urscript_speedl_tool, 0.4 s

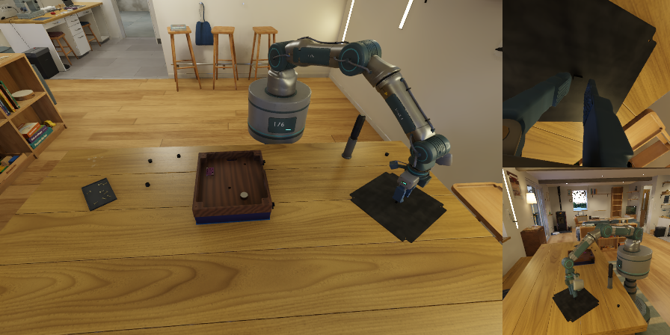R 607 656 598, 20 97 14, 81 -24 54, 26. Base. Camera 1467, 1 67 75, 100 -2 0

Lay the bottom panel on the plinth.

speedl(in_tool([0.002, -0.012, 0.059, 0.00, 0.00, 0.00]), a=5)
rq_move(181)
set_base([0.000, 0.000, 0.000])
